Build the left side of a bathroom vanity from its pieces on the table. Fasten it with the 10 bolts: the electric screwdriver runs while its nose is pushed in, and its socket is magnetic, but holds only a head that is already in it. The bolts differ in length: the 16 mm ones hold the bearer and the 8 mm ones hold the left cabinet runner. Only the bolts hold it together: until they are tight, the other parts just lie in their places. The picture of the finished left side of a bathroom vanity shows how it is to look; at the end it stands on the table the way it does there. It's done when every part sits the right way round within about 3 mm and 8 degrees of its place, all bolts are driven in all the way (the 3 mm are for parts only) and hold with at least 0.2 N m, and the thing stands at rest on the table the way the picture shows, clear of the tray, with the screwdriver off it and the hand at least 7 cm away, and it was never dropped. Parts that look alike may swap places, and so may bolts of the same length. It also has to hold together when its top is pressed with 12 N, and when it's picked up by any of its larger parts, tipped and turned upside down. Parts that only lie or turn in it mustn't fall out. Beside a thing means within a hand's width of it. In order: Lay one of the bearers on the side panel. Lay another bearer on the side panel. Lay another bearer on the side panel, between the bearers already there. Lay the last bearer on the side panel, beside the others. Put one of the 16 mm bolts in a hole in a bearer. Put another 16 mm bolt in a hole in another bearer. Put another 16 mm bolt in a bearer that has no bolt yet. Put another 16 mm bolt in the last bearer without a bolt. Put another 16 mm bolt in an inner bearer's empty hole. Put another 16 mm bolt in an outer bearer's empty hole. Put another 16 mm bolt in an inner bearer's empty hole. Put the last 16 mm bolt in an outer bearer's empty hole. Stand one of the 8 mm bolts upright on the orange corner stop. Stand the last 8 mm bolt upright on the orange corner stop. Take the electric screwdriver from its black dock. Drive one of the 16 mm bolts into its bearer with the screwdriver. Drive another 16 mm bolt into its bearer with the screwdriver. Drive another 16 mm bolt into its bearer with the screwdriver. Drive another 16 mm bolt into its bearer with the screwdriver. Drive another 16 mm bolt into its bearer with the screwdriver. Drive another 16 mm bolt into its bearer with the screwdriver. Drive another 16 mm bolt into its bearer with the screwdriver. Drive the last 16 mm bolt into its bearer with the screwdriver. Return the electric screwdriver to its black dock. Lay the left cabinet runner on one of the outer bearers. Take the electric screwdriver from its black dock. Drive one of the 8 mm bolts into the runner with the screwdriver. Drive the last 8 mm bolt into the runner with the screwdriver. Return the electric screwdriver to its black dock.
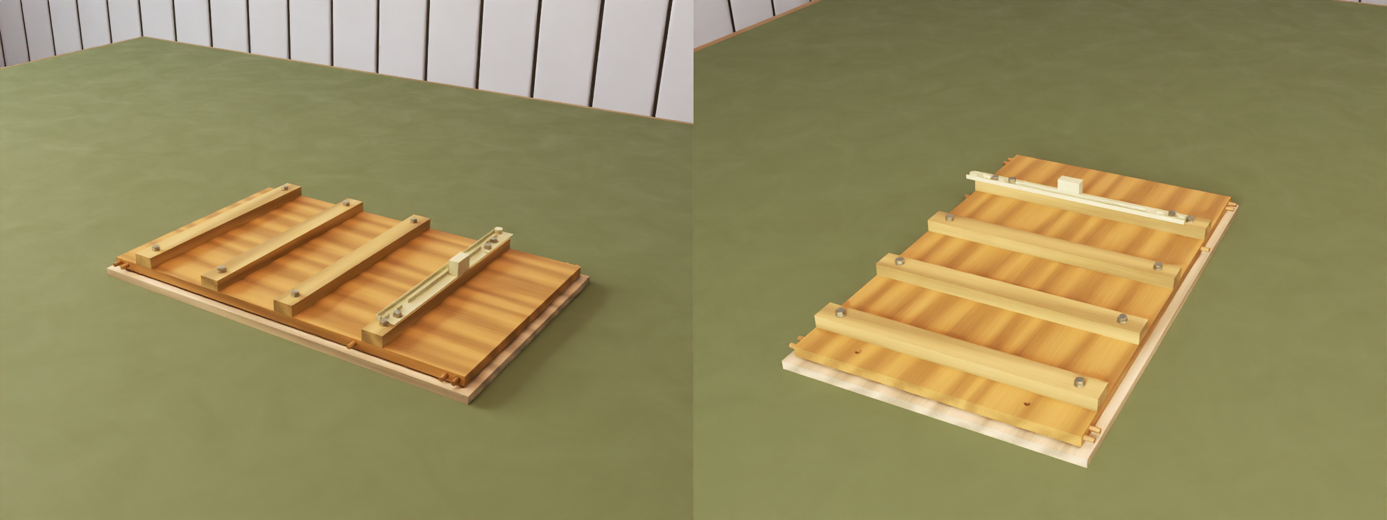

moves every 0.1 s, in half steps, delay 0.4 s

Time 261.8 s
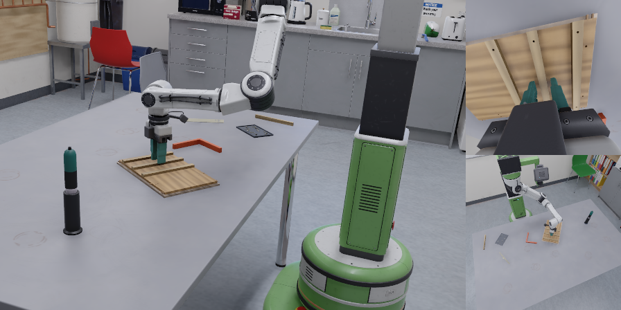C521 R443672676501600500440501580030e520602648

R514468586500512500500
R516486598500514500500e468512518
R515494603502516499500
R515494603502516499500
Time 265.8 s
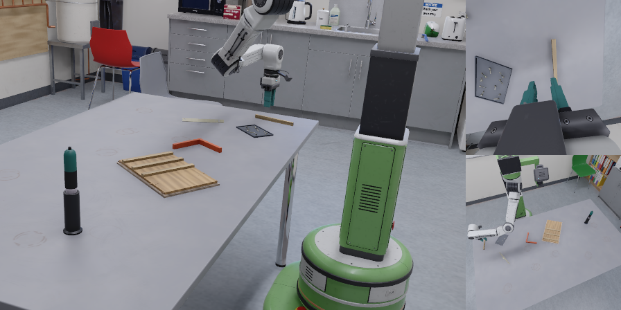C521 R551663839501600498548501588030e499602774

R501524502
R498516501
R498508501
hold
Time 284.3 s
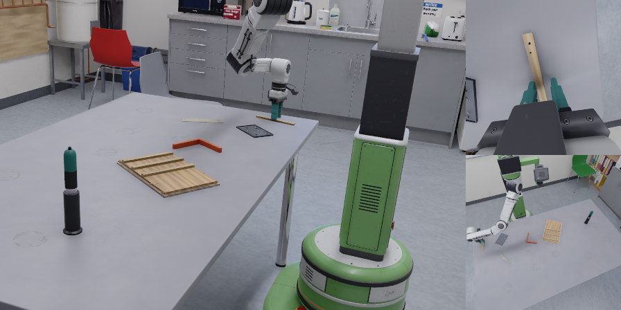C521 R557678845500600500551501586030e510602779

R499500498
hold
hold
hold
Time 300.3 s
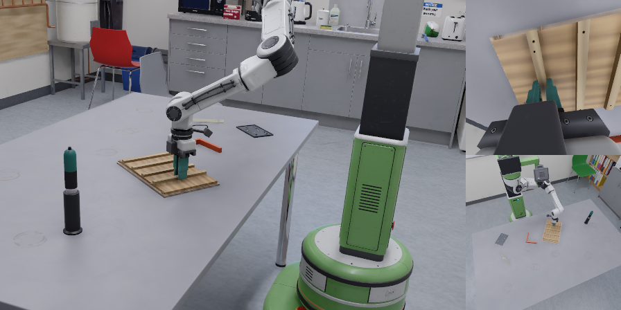C521 R464676647500600499440501580015e530571628

R500500497
R503502497
R502504499
hold
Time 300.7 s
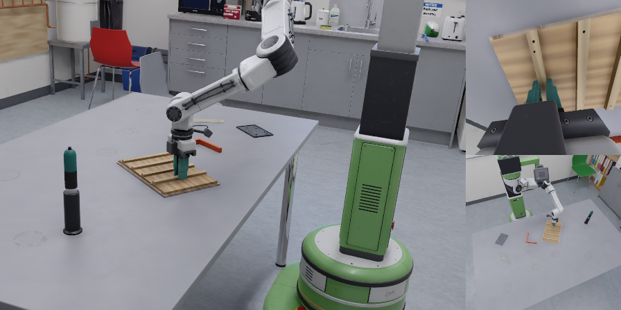C521 R464676647500600499440501580015e529571628

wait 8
R502502499
hold
hold
hold
hold
hold
hold
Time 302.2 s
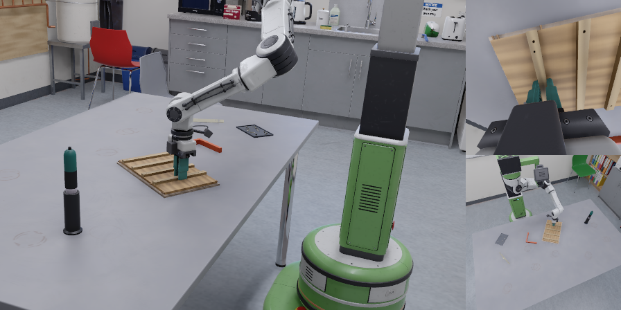C521 R464676647500600499440501580015e530571628

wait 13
R502502499
hold
hold
hold
hold
hold
R502500499
R502498499
R500498500499500498500
R499498498
hold
R502498499
hold
hold
hold
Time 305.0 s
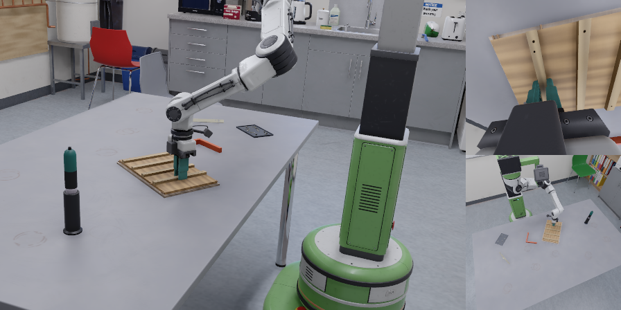C521 R464676647501600499440501580015e529571628

hold
R500502500
hold
R501504502
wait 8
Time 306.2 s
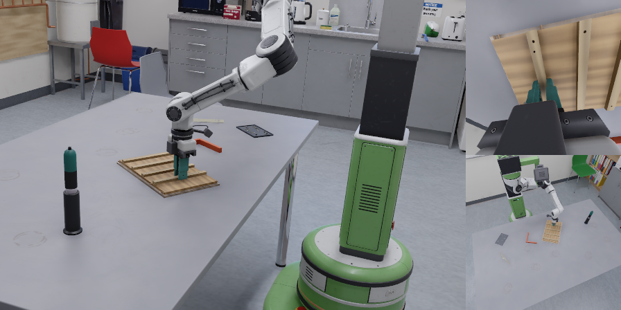C521 R464676647500600499440501580015e530571628

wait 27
R500502500
R501500502
R500500500
hold
hold
R500502500
hold
R498500501
hold
R500500500
hold
hold
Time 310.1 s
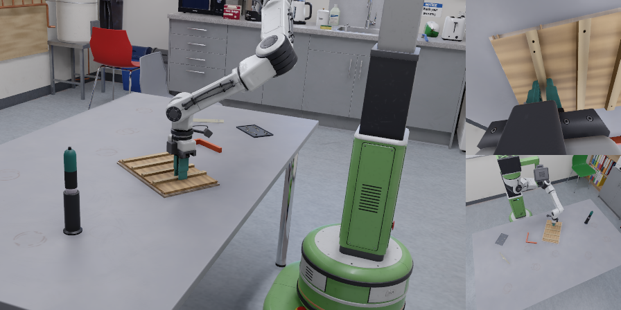C521 R464676647501600499440501580015e529571628

R500502500
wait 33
R500500500500500500515
hold
hold
hold
R500500503
hold
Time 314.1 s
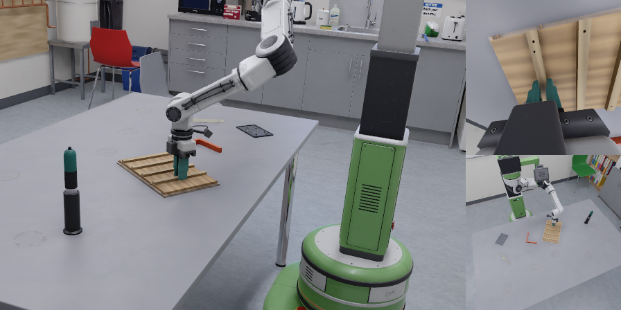C521 R464676647501600499441501580015e529571628

hold
hold
hold
hold
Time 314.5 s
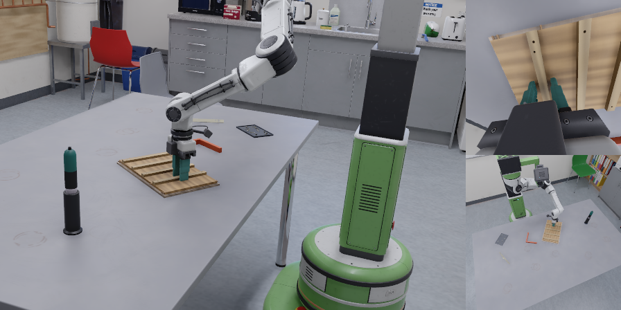C521 R464677647501600499440501580030e529571628

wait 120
R500496500
R502490499500500500497
R500480500500500500507
R497466503
R501452513499504498500
R511444528496506495500
R523450551495512494500
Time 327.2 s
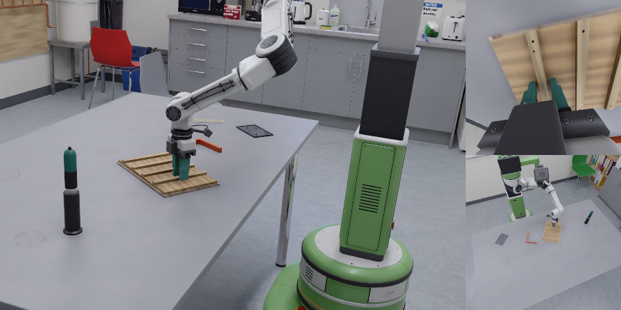C521 R464675647501600499441501580030e530570627

R532464573492520491500e472474492
R536478588492526488500
R536484596491526487496
R537486598491526487500
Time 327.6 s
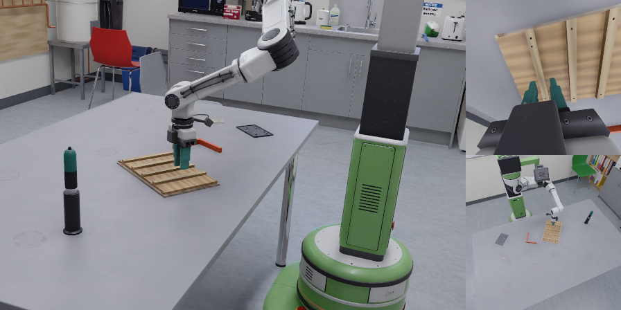C521 R466665651502600497443504582027e530564625

R537488598491526487500
R536490596493526485506e416526525
R535490595493526485515
R535490595493524485500
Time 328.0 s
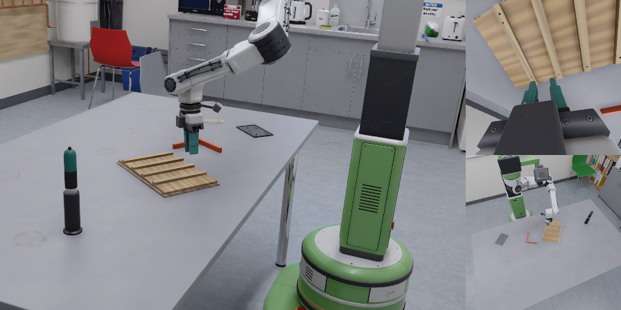C521 R473660670509599489460513591027e518563626

R536492596493524485497
R534494597494524484500
R533496596496524483494
R535496595494524481494
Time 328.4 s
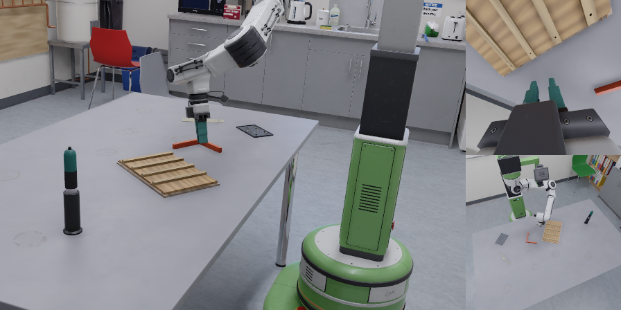C521 R481658691516597481480522595023e500571633

R537496595494524481497e419552599
R537496595496526483500e409534611
R536498596496524483500e406520624
R536500599497524481500e417516630
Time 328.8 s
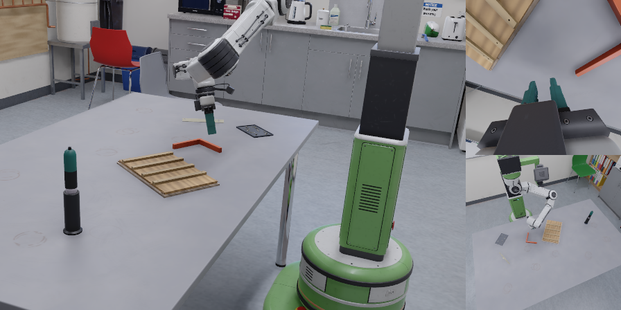C521 R489657711524593473500528596020e483584650

R537500598499522480495e431512634
R539498596499522480500
R537500595499522480500e470514630
R536504596499522480500e478506630
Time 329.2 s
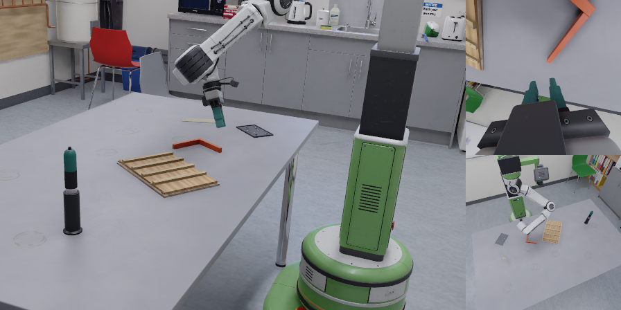C521 R497656732530588464521530593020e464589676

R532512597499522480497
R533512596500520479500
R536506596502520477500e519520610
R536504596502520477500
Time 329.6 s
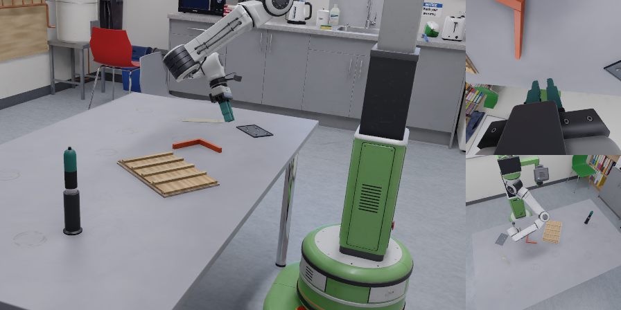C521 R505656752536583457541527587017e456592705

R536506596502518477500
R536508596502518477500
R533510599502518477500
R528518593502516477500e549492608
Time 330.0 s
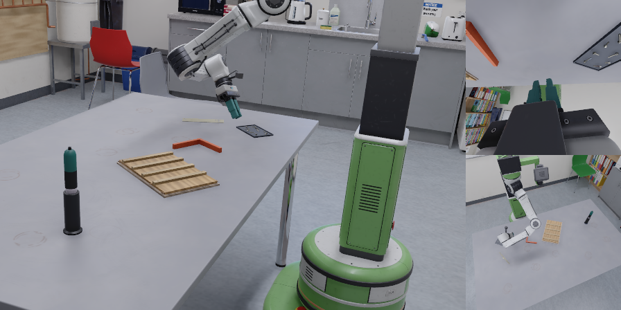C521 R512658773542576450558520579014e460597730

R523526584504514480500
R517538565504512486500
R511552540502508490500
R504552520
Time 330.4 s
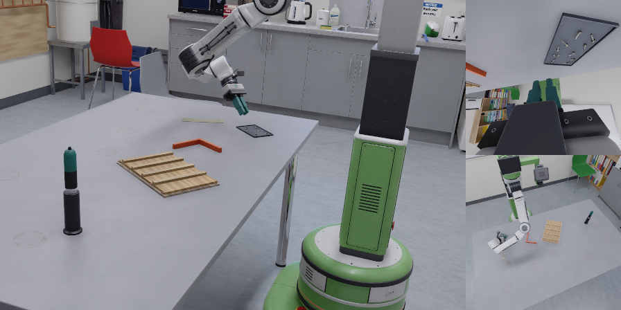C521 R520660794547568444571509570014e471597753

R499542508
R497528503503500500500
R497518500
R499508498
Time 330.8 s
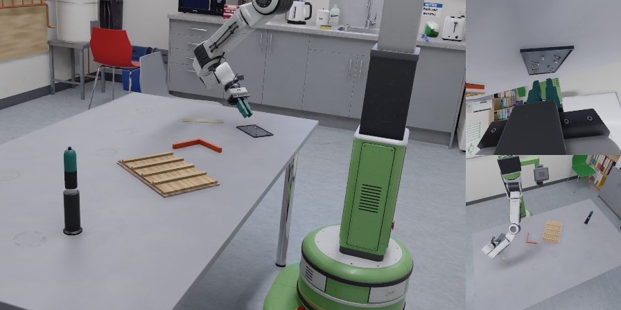C521 R524669805550563440576501565014e483598767

hold
hold
hold
R500500500
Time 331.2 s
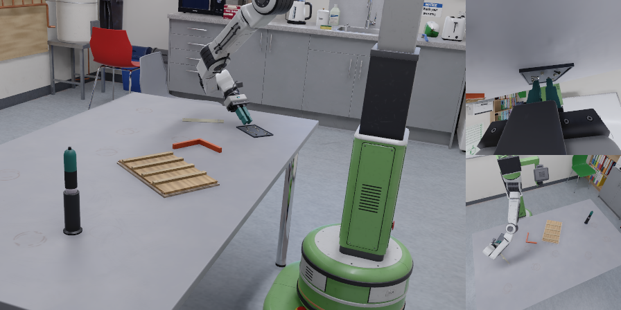C521 R524674806550564441576500565014e485599768

hold
hold
R500500500
hold
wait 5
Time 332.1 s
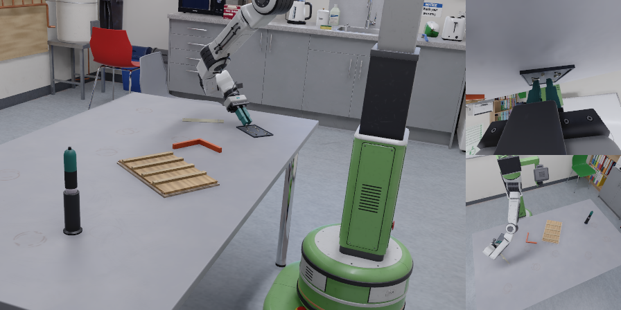C521 R524675806550564441576500565014e485599768

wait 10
R501502502
R503504503
R503506503
R501506502
R500506500
R500506500
R500504500
hold
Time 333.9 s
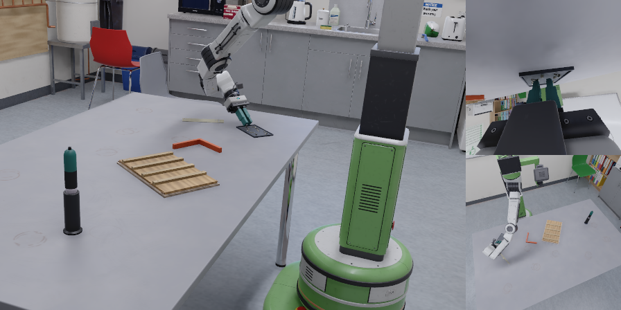C521 R524676806550564441576500565014e486599769

R498500501
hold
R500500500
R499502498
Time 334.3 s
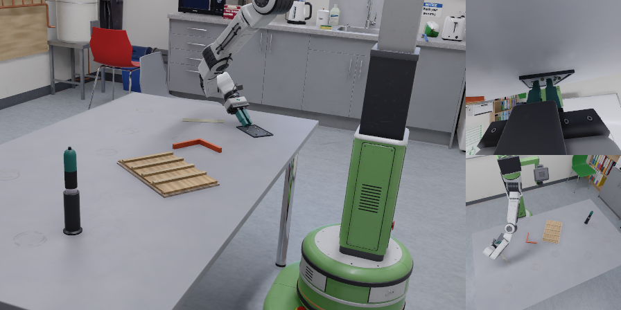C521 R524677806550564441576500565014e487599769

hold
R500502500
hold
hold
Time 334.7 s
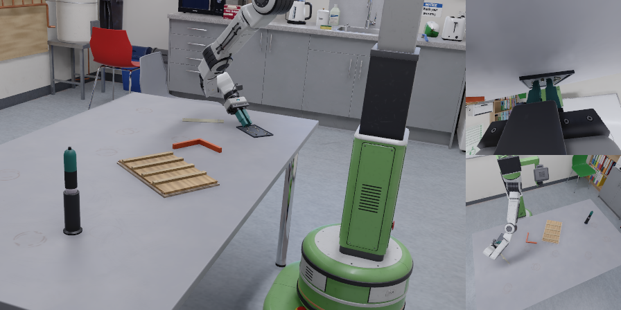C521 R524677807550564441576500565014e487599769

R500500500
hold
hold
hold
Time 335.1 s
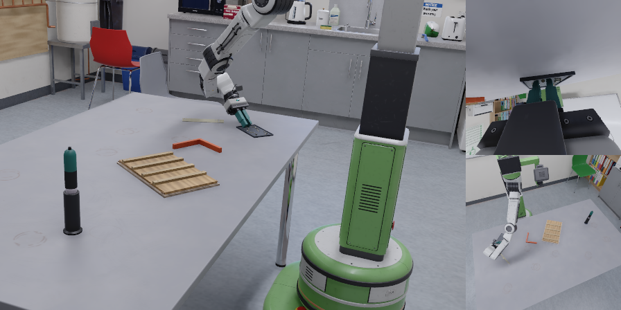C521 R523677807550564441576500565014e487599770

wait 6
R500500500500500500497
hold
hold
R502500499500500500508
R502500499500500500497
hold
hold
R500500500500500500508
hold
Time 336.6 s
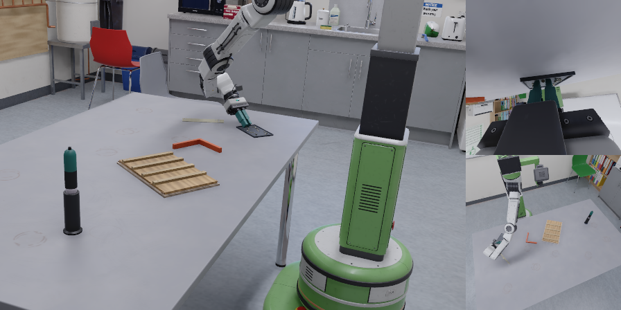C521 R524677807550564441576500565011e488599770

hold
hold
R500500500500500500497
R500500500500500500497
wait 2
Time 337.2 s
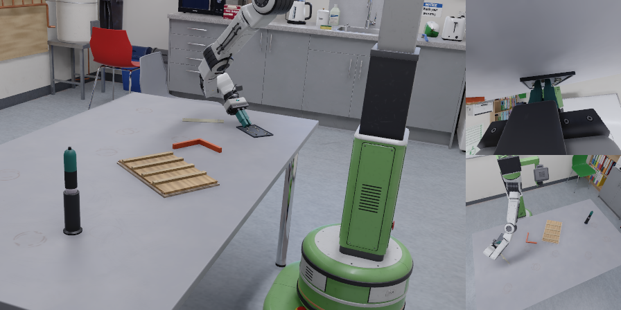C521 R524677807550564441576500565008e488599770

hold
hold
hold
R500500500500500500496
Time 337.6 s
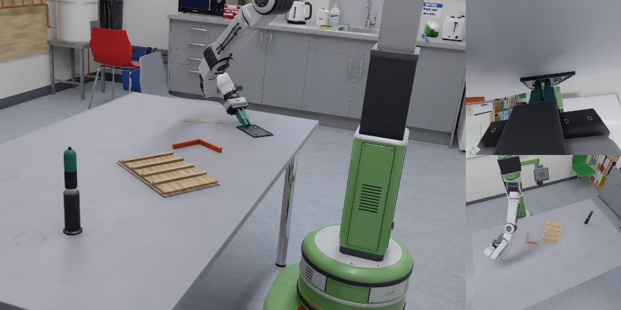C521 R523677807550564441576500565006e488599770

R500500500500500500497
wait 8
R500498500
R502492499
R502482499
R500470500
R497456497
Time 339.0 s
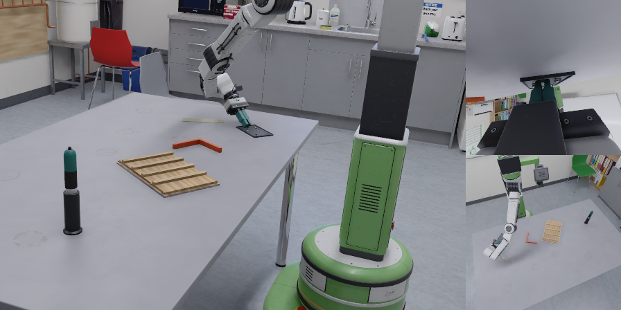C521 R523677807550564441576500565006e488599770

R494442487503500503500
R481442472507500505500
R460456450511500509500e427492423
R444474432515500514500
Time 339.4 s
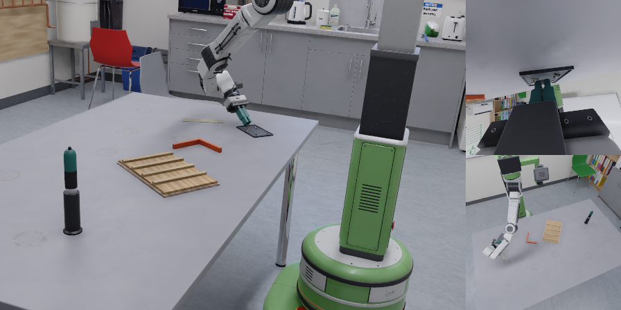C521 R524673807550564441576500565006e483598767

R440486425517500514500
R442492421517500514500
R438490419519500515500e450484387
R433488417519500515500
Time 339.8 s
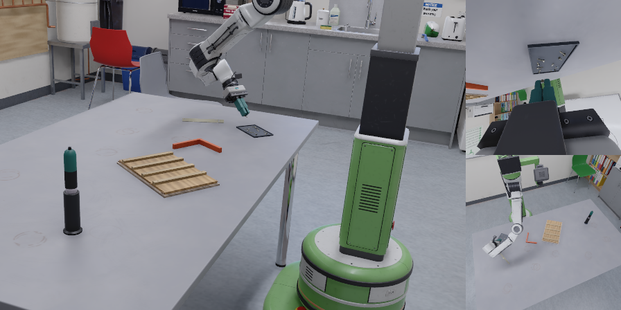C521 R517662799546570446576500565006e469597751

R434486415519500515500
R432486413519500515500e466464379
R434486415519500515500
R433488417517500517500
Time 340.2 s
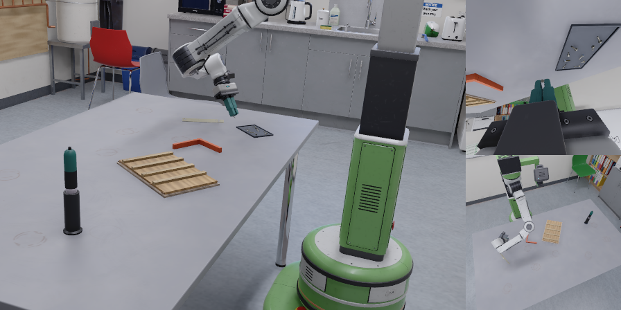C521 R504660782537582457576500565006e458594726

R433490420517500517500
R433492420519500515500
R433492417519500515500e517448376
R435492416519500515500
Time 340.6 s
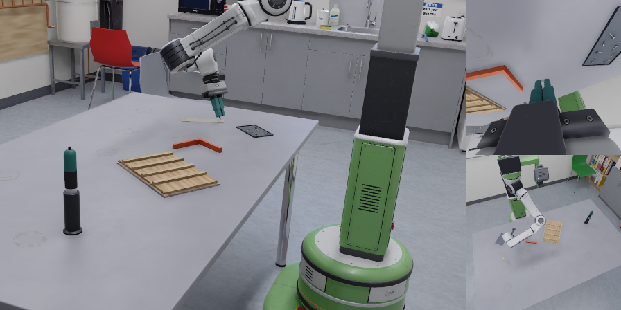C521 R490657764527591470576499565006e453587700

R439494418519500515500
R440498419519500515500
R438500419520500517500
R436500415519500518500e571452401
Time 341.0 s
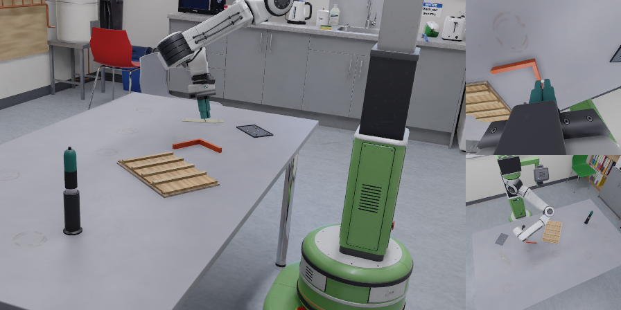C521 R476655746516597484576498565006e457576673

R438502413519500515500
R438504416519500515500
R433504420520498517500
R432504422520498517500
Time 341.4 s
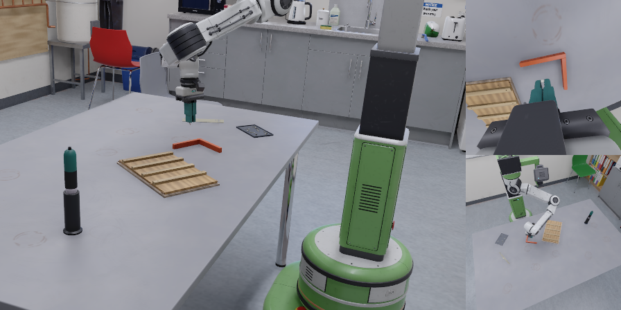C521 R462655729504600499576498565006e470567650

R432506419520500517500e570482458
R435506419520500517500
R435506422520500517500
R434508425520500517500
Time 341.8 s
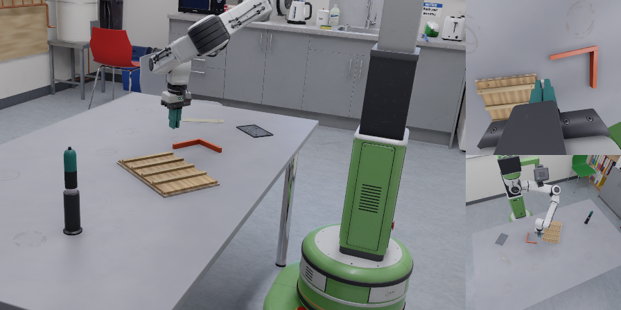C521 R448656711492599513576498565006e487561636

R434508425520498517500
R437510425519498515500
R444520435517500514500
R452532451513500512500
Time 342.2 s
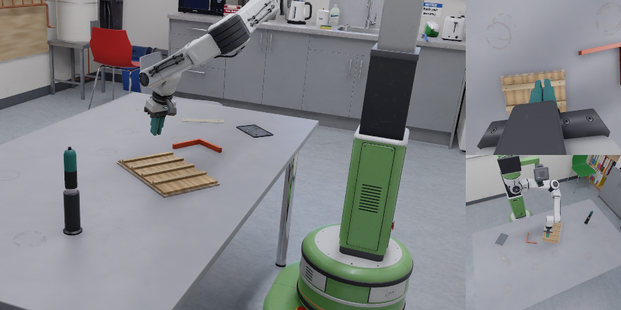C521 R434657694480594527576497565006e500561630

R468544469509500508500
R484546482504500505500
R495540494503500503500e499532517
R499528498
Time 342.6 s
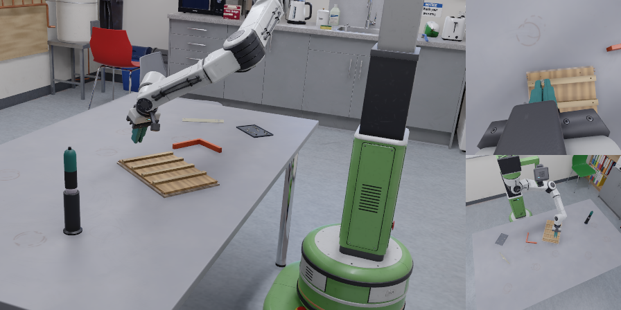C521 R421661679471587539576496565006e508575633

R500516500
R502508499
R500504500
hold
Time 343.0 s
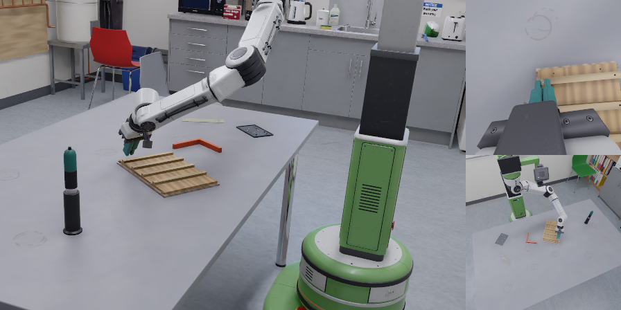C521 R417670675468585542576496565006e509583637

hold
hold
hold
hold
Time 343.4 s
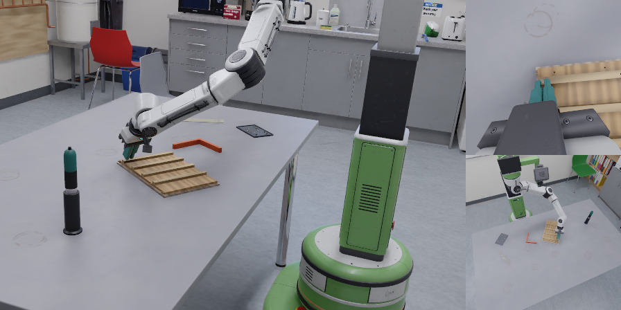C521 R417672675468585542576497565006e509584637

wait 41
R501500502498500501500
R505500503497500505500
R505500503497500505500
R503504503497500503500
R500506503
hold
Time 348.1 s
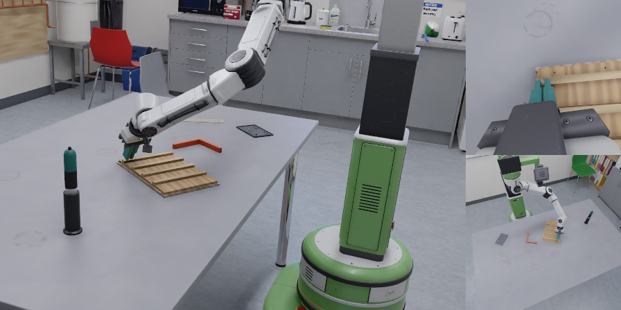C521 R418672675466585541576499565006e509584637

hold
hold
hold
R500500500
